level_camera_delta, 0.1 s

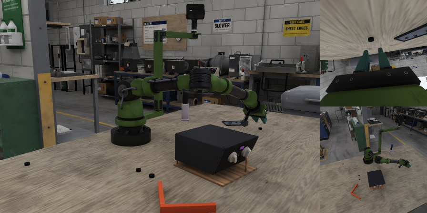R 482 329 1308, 50 60 62, -77 0 63, 28. Camera 378, 0 20 98, 100 0 0

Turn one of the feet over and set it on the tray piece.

R499501500500500500500
